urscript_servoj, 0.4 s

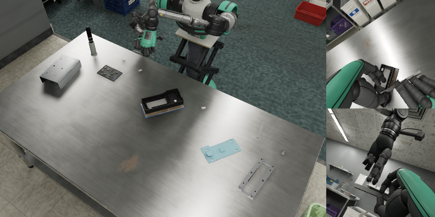R joints 30 41 -33 128 -30 -24 77, 554 -55 304, 81 49 -32, 32 8 94, 0, tips 17 37 106, 19 56 107, 7 45 63, -10 43 56, -22 42 51. L joints 124 12 -90 71 91 -95 71, 552 -21 344, -26 -7 -96, -94 -21 27, 19, tips 15 -30 125, 24 -64 125, 6 -64 125, -10 -40 66, -22 -39 60. Torso joints 205. Base. Camera 1525 736 1349, -52 -36 -77, -56 83 -1
servoj([0.5319, 0.7190, -0.5695, 2.2285, -0.5254, -0.4109, 1.3506]) # right
rq_move(255) # right
set_thumb([0.017, 0.037, 0.106]) # right
set_index([0.019, 0.056, 0.107]) # right
set_middle([0.007, 0.045, 0.063]) # right
set_ring([-0.010, 0.043, 0.056]) # right
set_little([-0.022, 0.042, 0.051]) # right
servoj([2.1712, 0.2078, -1.5740, 1.2379, 1.5908, -1.6640, 1.2414]) # left
rq_move(204) # left
set_thumb([0.015, -0.030, 0.125]) # left
set_index([0.024, -0.064, 0.125]) # left
set_middle([0.006, -0.064, 0.125]) # left
set_ring([-0.010, -0.040, 0.066]) # left
set_little([-0.022, -0.039, 0.060]) # left
set_torso([0.205])
set_base([0.000, 0.000, 0.0000])

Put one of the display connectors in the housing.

servoj([0.5428, 0.7267, -0.5715, 2.2352, -0.5138, -0.4188, 1.3476]) # right
rq_move(254) # right
set_thumb([0.019, 0.042, 0.104]) # right
set_index([0.020, 0.051, 0.104]) # right
set_middle([0.007, 0.045, 0.062]) # right
servoj([2.1849, 0.3024, -1.6175, 1.4419, 1.5400, -1.5409, 1.3211]) # left
rq_move(203) # left
set_index([0.024, -0.064, 0.126]) # left
set_middle([0.006, -0.064, 0.126]) # left
set_little([-0.021, -0.039, 0.059]) # left
set_torso([0.202])
set_base([0.000, 0.000, 0.0002])
